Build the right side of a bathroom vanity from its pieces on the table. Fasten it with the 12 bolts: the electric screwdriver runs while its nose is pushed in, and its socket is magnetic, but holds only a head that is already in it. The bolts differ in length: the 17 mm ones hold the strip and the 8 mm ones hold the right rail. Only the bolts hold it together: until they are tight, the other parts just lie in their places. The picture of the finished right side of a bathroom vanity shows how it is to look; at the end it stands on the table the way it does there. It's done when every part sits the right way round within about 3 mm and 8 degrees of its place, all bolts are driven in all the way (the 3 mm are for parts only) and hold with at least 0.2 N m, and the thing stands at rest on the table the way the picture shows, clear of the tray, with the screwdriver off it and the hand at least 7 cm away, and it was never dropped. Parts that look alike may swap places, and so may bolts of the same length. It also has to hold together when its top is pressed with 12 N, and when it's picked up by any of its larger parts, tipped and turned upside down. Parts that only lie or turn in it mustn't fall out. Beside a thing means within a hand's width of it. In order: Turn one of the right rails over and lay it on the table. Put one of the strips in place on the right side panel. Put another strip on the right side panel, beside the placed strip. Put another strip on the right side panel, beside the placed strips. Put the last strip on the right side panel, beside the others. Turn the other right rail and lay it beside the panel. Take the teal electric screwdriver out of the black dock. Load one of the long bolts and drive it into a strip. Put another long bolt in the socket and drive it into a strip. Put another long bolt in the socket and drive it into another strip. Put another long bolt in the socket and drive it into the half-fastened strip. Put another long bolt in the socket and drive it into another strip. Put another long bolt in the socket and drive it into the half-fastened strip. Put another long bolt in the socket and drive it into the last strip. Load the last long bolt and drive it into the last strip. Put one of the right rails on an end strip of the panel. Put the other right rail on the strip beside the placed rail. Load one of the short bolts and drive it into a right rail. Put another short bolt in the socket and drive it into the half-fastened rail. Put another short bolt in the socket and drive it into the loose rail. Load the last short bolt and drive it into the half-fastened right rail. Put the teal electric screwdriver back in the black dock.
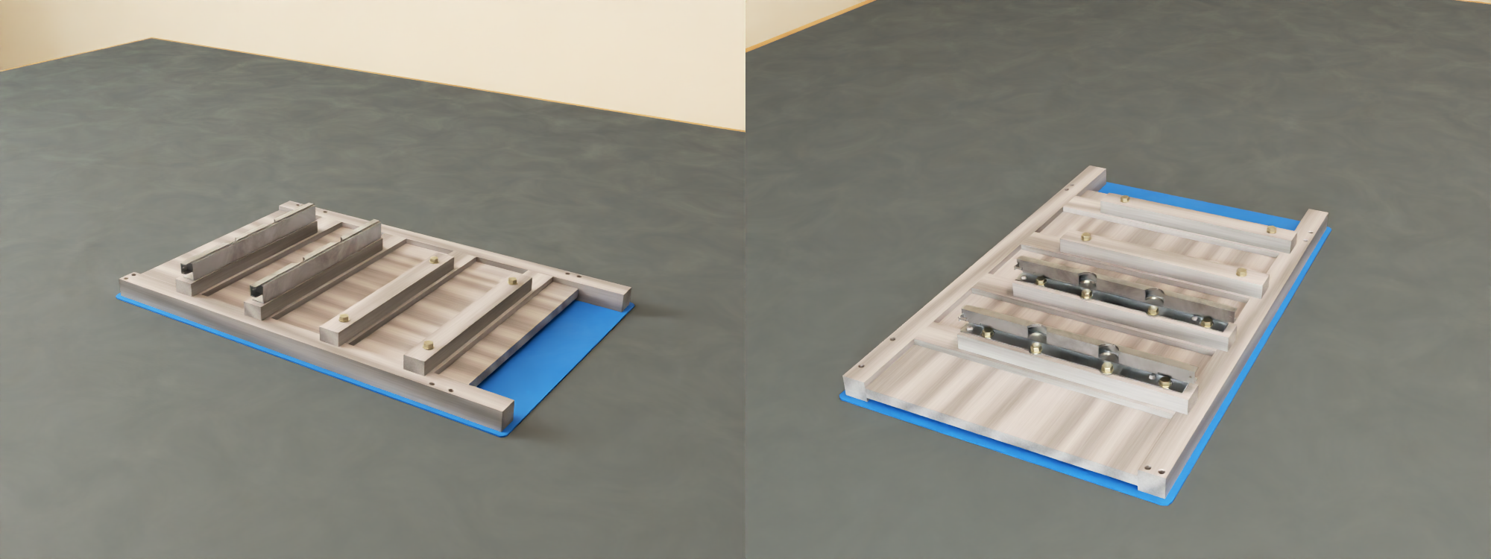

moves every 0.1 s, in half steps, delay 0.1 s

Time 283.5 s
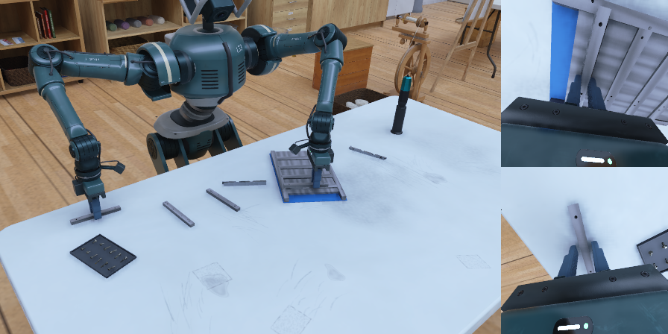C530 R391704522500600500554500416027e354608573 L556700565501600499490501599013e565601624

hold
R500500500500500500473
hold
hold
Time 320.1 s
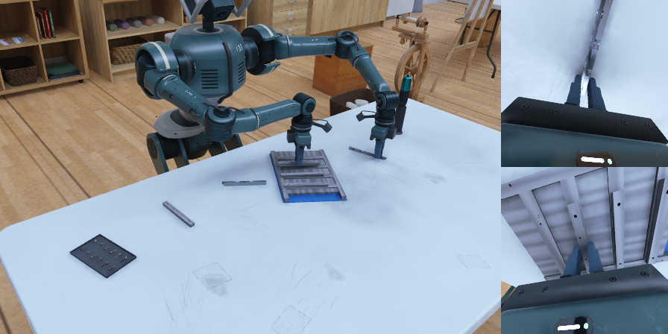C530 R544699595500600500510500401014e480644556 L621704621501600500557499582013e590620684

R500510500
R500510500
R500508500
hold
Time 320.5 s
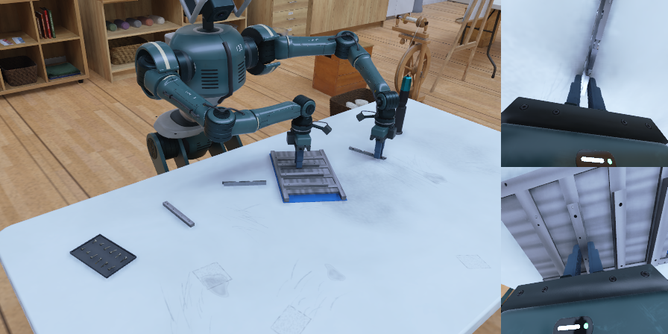C530 R544700595500600500510500401014e480645556 L621704621501600500557499582013e590620684

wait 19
R500502500500500500514
R500502500500500500510
hold
hold
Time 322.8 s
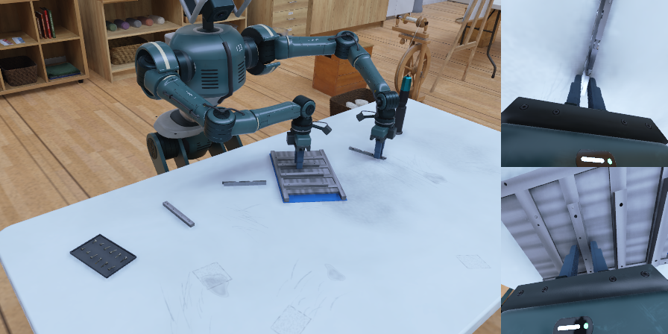C530 R544701595500600500510500401025e479645556 L621704621501600500557499582013e590620684

R500496500
R500486500
R497474499500498500503
R495462496500496500500
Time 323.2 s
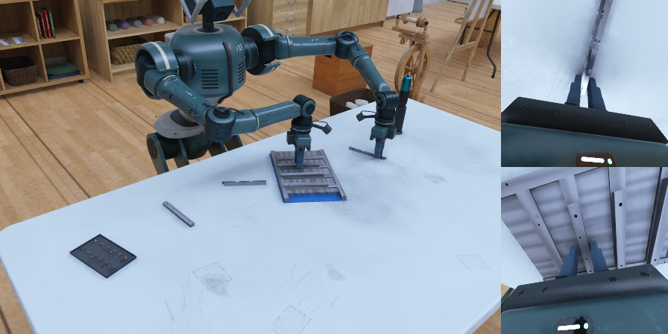C530 R544700595500600500510500401024e480645556 L621704621501600500557499582013e590620684

R486462488500490500500
R469474476500480500500
R454486467501472502500
R447490459501466502500
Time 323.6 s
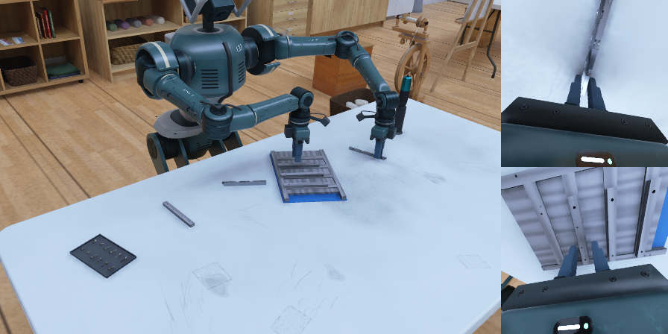C530 R540693592500600500518500402027e477641552 L621704621501600500557499582013e590620684

R444492457500462500500
R444492457500462500500
R445494459500462500500
R446494460501462502500
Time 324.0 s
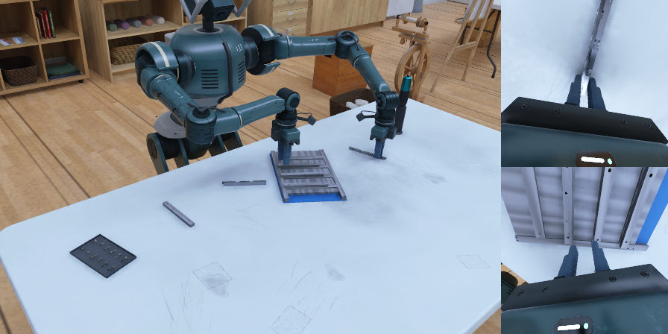C530 R529691583501600500544500410027e466640542 L621704621501600500557499582013e590620684

R447494462501462502500
R444492461500462500500
R443492460498462501500
R445492459498464501500
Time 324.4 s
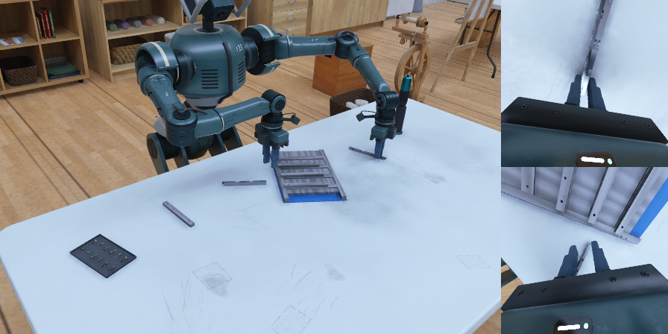C530 R517689575501600500567500426027e453638535 L621704621501600500557499582013e590620684

R446494460501464502500
R445494459501462502500
R445496459500462500500
R447498459500462500500
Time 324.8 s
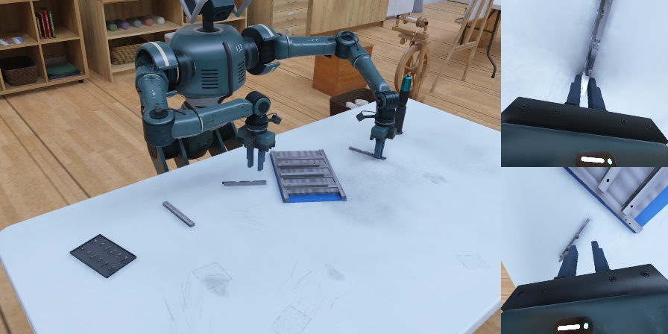C530 R505688566500600500585500447027e439636530 L621704621501600500557499582013e590620684

R446500458501462502500
R444500457501462502500
R442500458498462501500
R443502460498462501500
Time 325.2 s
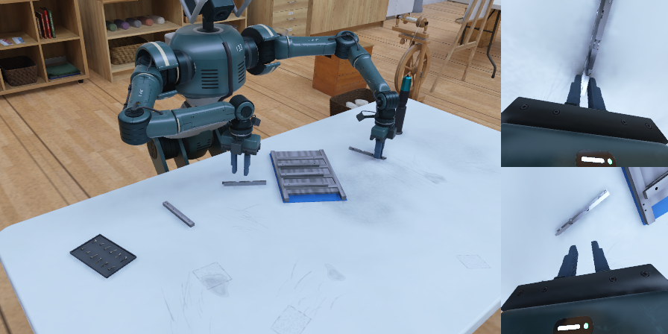C530 R493687557500600500596500473027e424634528 L621704621501600500557499582013e590620684

R443504460500462500500
R444504461500462500500
R444506461500462500500
R444506461501462502500
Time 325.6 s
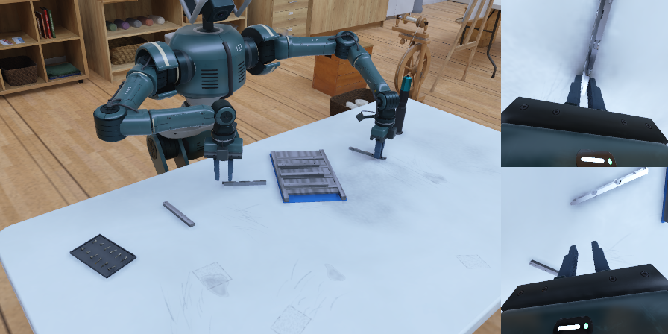C530 R480688547501600500600499504027e405632530 L621704621501600500557499582013e590620684

R443506460501462502500
R443506460500462500500
R443506460498462501500
R443508460498462501500
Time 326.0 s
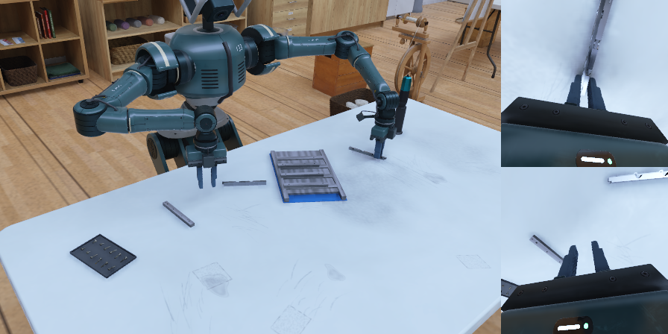C530 R469689540500600500596499529027e394631534 L621704621501600500557499582013e590620684

R443510460500462500500
R443514460500464500500
R449520463500466500500
R459532471500472500500
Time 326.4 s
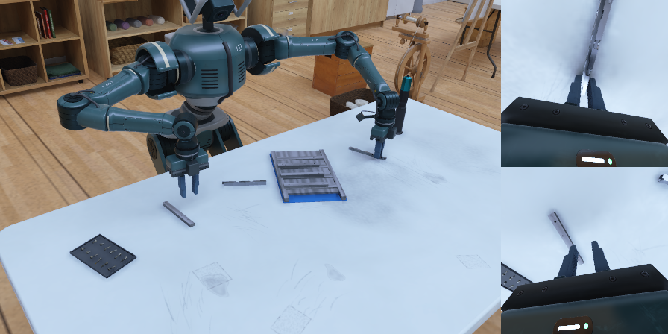C530 R457691531500600500584500554027e382630539 L621704621501600500557499582013e590620684

R470538478498480501500
R483534487498488501500
R492524495500494500500
R499514498
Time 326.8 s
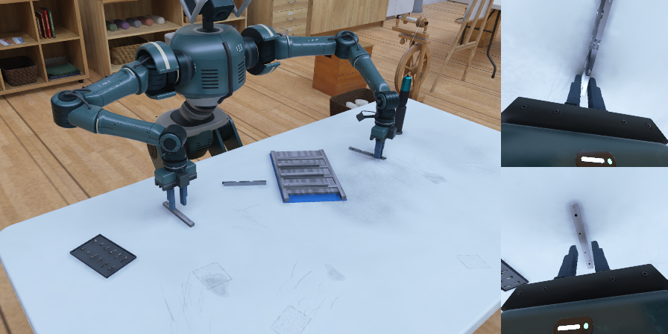C530 R450698526500600500575500566027e378630542 L621704621501600500557499582013e590620684

R502506499
hold
hold
hold
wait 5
